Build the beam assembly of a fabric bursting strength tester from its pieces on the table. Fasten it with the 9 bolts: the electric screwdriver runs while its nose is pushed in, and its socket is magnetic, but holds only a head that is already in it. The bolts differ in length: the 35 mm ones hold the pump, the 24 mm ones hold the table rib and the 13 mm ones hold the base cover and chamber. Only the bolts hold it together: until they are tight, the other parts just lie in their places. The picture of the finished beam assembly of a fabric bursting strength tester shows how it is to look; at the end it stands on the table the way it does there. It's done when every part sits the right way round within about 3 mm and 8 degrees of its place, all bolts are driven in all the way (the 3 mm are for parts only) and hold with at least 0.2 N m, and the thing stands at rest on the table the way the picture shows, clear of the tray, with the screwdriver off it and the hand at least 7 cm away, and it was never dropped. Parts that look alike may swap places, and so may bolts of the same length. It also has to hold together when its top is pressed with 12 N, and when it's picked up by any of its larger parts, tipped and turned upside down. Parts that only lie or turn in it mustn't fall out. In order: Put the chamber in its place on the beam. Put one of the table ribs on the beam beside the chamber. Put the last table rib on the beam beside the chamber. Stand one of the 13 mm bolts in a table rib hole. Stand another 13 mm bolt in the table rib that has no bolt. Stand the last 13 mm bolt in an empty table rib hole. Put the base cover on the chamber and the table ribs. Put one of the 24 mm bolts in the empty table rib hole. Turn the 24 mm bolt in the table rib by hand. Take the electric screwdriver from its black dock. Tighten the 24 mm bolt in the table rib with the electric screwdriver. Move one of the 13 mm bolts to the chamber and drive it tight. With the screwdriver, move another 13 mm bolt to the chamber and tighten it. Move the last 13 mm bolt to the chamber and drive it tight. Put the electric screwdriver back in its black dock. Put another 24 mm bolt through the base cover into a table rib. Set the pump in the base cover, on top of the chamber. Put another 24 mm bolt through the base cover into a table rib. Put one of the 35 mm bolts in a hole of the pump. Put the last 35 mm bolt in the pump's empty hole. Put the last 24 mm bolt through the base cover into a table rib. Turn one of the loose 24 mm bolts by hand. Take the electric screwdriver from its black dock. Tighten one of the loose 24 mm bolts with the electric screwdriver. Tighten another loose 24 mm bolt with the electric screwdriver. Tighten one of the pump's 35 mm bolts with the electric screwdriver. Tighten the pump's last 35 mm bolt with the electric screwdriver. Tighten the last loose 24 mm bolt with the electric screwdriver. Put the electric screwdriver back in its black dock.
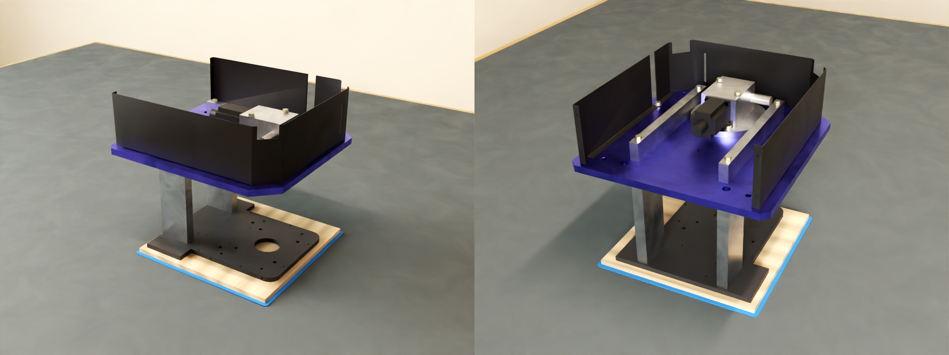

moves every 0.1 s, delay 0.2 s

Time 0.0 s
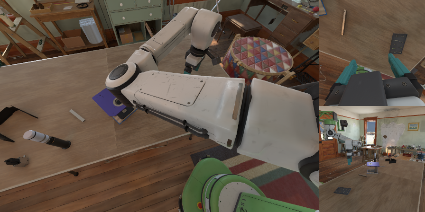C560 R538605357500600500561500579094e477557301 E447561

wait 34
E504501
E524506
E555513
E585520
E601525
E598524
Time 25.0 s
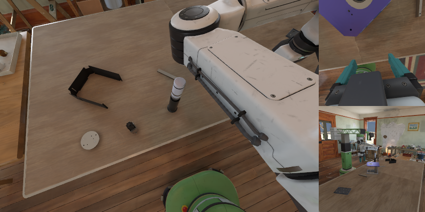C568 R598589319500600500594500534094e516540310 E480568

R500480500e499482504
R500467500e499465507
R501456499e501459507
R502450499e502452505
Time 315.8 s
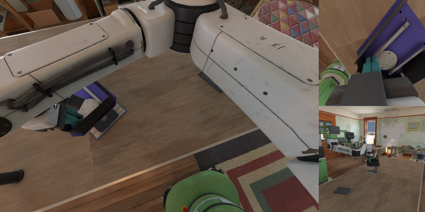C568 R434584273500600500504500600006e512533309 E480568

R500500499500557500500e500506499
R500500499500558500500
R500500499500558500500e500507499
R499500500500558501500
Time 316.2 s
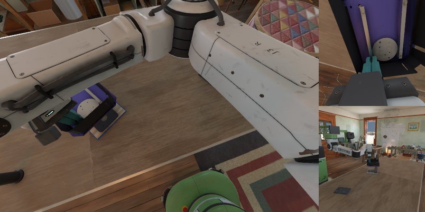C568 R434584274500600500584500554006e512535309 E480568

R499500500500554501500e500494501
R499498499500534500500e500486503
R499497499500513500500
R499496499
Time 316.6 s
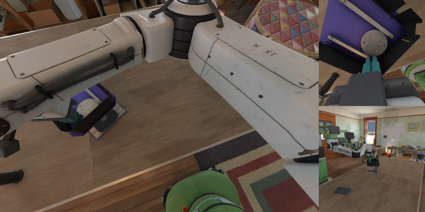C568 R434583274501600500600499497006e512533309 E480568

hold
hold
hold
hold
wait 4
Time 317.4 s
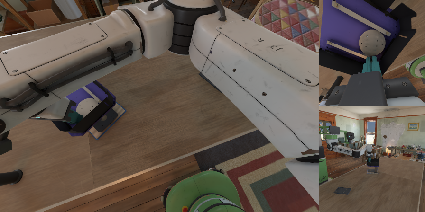C568 R434583274501600500600499494006e512532309 E480568

hold
R500497499
R500498499500499501508
hold
hold
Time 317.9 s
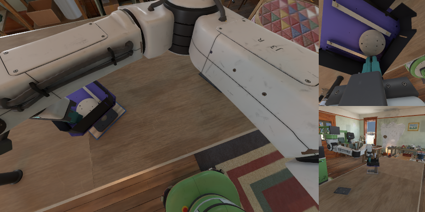C568 R434583274500600500600500494006e512532309 E480568

hold
hold
R500499500
hold
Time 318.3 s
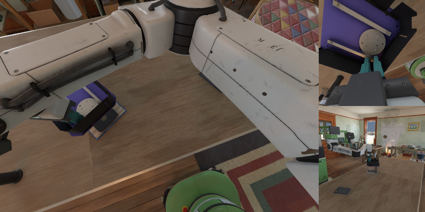C568 R434583274500600500600500495014e512532309 E480568

hold
hold
hold
hold
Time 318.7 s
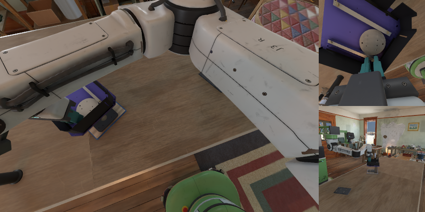C568 R434582274500600500600500495014e512532309 E480568

hold
hold
hold
hold
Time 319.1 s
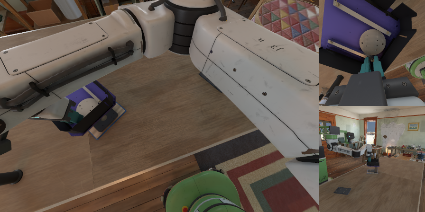C568 R434582274500600500600500495014e512532309 E480568

hold
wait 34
R500497500
R500492500
R500481500
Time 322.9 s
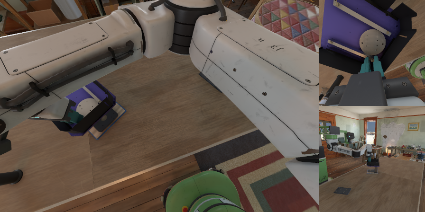C568 R434582274500600500600500495014e512532309 E480568

R499467501e497475501
R499458501e498458502
R499455501e498458501
R500464500
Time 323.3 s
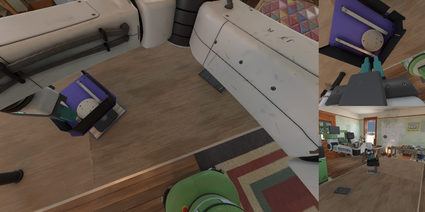C568 R433571274500600500600500495014e511524310 E480568

R500476499
R500487499
R500494499
hold
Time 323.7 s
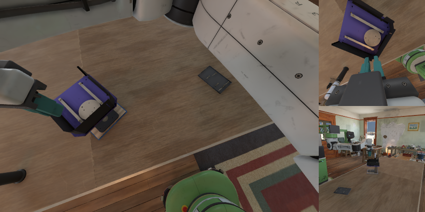C568 R433561274500600500600500495014e511517310 E480568

hold
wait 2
B499503500
B497510500
B495517500
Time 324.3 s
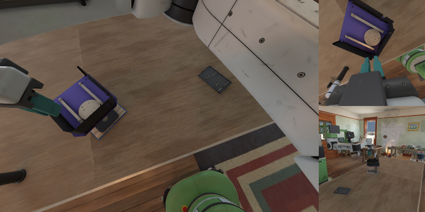C568 R433561274500600500600500495014e511517310 E480568

B494523500
B492529500
B490535500
B489540500
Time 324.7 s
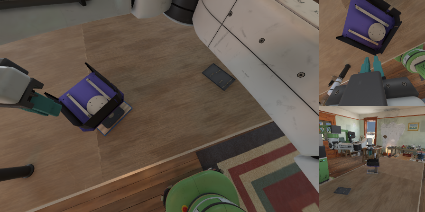C568 R433561274500600500600500495014e512517311 E480568

B488543500
B487546500
B486548501
B486548501
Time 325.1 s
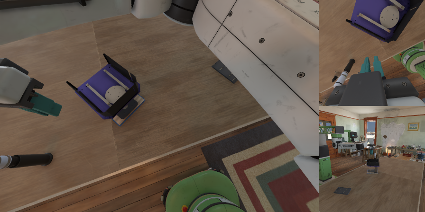C568 R433561274500600500600500495014e513517311 E480568

B487547500
B487546500
B487543500
B489539500
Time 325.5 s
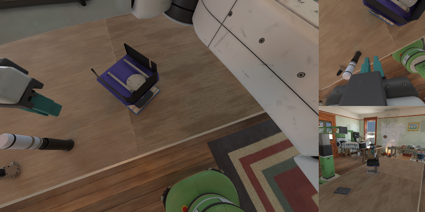C568 R433561274500600500600500495014e511517310 E480568

B491534500
B492528500
B494522501
B496515500
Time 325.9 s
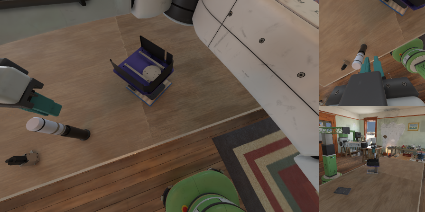C568 R433561274500600500600500495014e512517310 E480568

B498508500
hold
hold
hold
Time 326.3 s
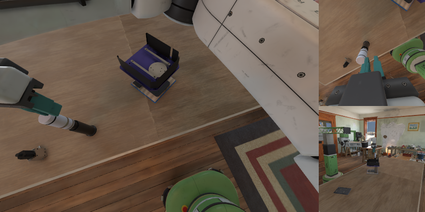C568 R433561274500600500600500495014e511517310 E480568

hold
hold
hold
hold
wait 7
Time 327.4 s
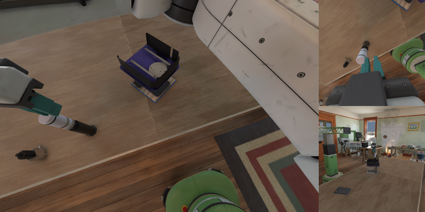C568 R433561274500600500600500495014e510517310 E480568

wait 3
R500499500500500500540
R499496499500501500540
R496492498500502500540e497488498
R488496497500505500540e492481494
R479503495500508500539
R478511496500509500500
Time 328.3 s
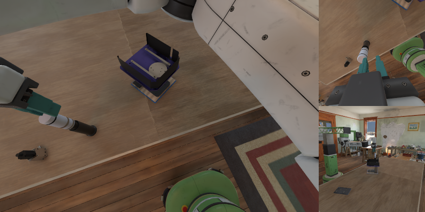C568 R431559273500600500600500491034e509512308 E480568

R483516498500507500500e487506493
R491518500500504500500
R496513500
R499507499
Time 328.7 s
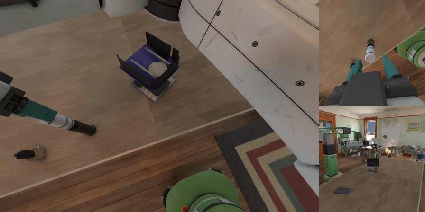C568 R424565272501600500598499481064e503514305 E480568

R499504500
hold
R500501500
hold
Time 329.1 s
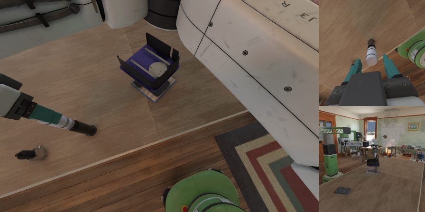C568 R423568272500600500598500481064e502515305 E480568

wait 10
R500501500
R500505500500501500500
R500511499
R499518499
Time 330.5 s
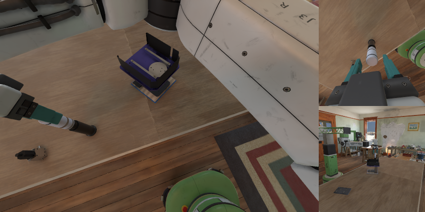C568 R423569272500600500598500480064e502516305 E480568

R499524499
R500527500e501513500
R500525501
R500523500
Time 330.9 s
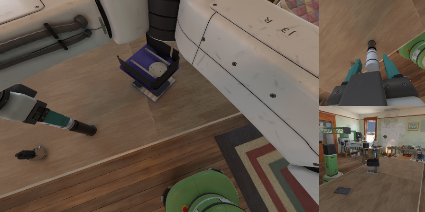C568 R423579272501600500598499480064e502522305 E480568

R500520499
R499512500
R500507500
hold
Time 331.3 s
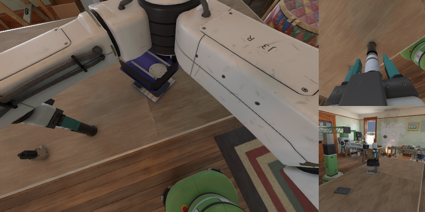C568 R423588272500600500598500480064e502528304 E480568

hold
R500499500500500500460
R500499500500500500460
R500499500500500500460
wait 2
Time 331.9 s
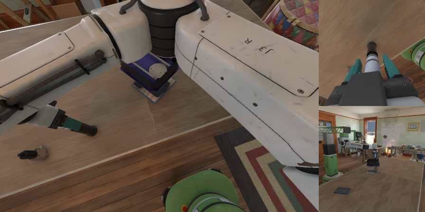C568 R423589272500600500598500480064e502528304 E480568

R500500500500500500460
R500500500500500500460
R500500500500500500460
hold
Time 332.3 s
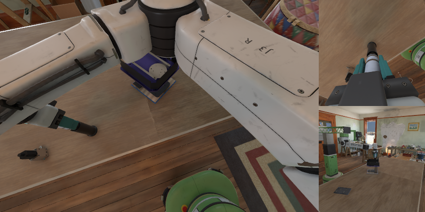C568 R423589272501600500598499480036e502528304 E480568

hold
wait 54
R499496500
R499491500
R499479500
